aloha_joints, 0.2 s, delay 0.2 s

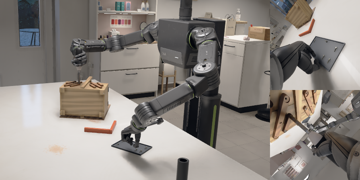R joints 50 57 -50 88 -42 55 13, 581 -190 280, 78 60 -18, -63 76 -18, 0, tips 13 40 101, 17 47 104, 5 27 97, -11 39 103, -24 40 91. L joints 58 53 -83 62 -57 60 86, 509 323 25, 0 0 -100, -11 99 0, 3, tips 14 -28 90, 15 -51 92, 5 -37 62, -9 -34 55, -18 -33 50. Torso joints 740. Base. Camera 1152 1484 622, -47 -84 -26, -88 48 4
[1.008, 0.924, -1.449, 1.083, -0.989, 1.053, 1.499, 0.04, 0.014, -0.028, 0.090, 0.015, -0.051, 0.092, 0.005, -0.037, 0.062, -0.009, -0.034, 0.055, -0.018, -0.033, 0.050, 0.876, 0.996, -0.881, 1.538, -0.724, 0.955, 0.229, 0.00, 0.013, 0.040, 0.101, 0.017, 0.047, 0.104, 0.005, 0.027, 0.097, -0.011, 0.039, 0.103, -0.024, 0.040, 0.091, 0.740, 0.000, 0.000, 0.000]

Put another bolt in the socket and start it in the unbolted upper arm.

[1.009, 0.923, -1.449, 1.082, -0.989, 1.053, 1.499, 0.04, 0.014, -0.028, 0.090, 0.015, -0.052, 0.092, 0.005, -0.037, 0.062, -0.009, -0.034, 0.055, -0.017, -0.033, 0.050, 0.869, 0.994, -0.877, 1.537, -0.720, 0.952, 0.222, 0.00, 0.013, 0.056, 0.094, 0.017, 0.033, 0.098, 0.005, 0.026, 0.096, -0.011, 0.039, 0.103, -0.024, 0.038, 0.091, 0.740, 0.000, 0.000, 0.000]
